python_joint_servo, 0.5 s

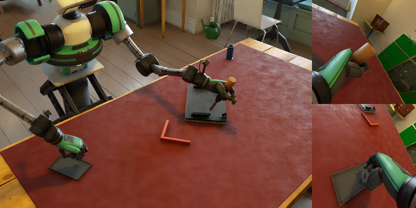R joints 103 69 -113 93 119 -50 -52, 500 -292 809, -9 -4 -99, 45 89 -8, 6, tips 18 32 106, 18 62 108, 7 43 74, -10 41 66, -21 39 60. L joints 50 13 -9 72 -24 -55 121, 776 341 938, 90 -15 -41, -12 -99 9, 0, tips 15 -49 121, 23 -43 123, 5 -46 123, -9 -33 64, -21 -36 65. Torso joints 209. Base. Camera 1409 -653 1720, -62 54 -58, 66 75 0
right.servo_j([1.797, 1.201, -1.965, 1.629, 2.081, -0.870, -0.913])
right.gripper.move(0.006)
right.move_thumb(0.018, 0.032, 0.106)
right.move_index(0.018, 0.062, 0.108)
right.move_middle(0.007, 0.043, 0.074)
right.move_ring(-0.010, 0.041, 0.066)
right.move_little(-0.021, 0.039, 0.060)
left.servo_j([0.872, 0.235, -0.165, 1.258, -0.412, -0.967, 2.110])
left.gripper.move(0.000)
left.move_thumb(0.015, -0.049, 0.121)
left.move_index(0.023, -0.043, 0.123)
left.move_middle(0.005, -0.046, 0.123)
left.move_ring(-0.009, -0.033, 0.064)
left.move_little(-0.021, -0.036, 0.065)
torso.move(0.209)
base.move(0.000, 0.000, 0.000)

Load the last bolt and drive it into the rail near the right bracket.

right.servo_j([1.794, 1.063, -1.964, 1.448, 2.235, -1.126, -1.313])
right.gripper.move(0.005)
right.move_index(0.017, 0.062, 0.108)
right.move_middle(0.006, 0.043, 0.074)
right.move_ring(-0.010, 0.040, 0.065)
right.move_little(-0.021, 0.039, 0.059)
left.servo_j([0.877, 0.237, -0.163, 1.276, -0.402, -0.987, 2.094])
left.move_thumb(0.009, -0.062, 0.114)
left.move_index(0.018, -0.033, 0.118)
left.move_middle(0.005, -0.034, 0.115)
left.move_ring(-0.009, -0.037, 0.060)
left.move_little(-0.021, -0.039, 0.059)
torso.move(0.206)
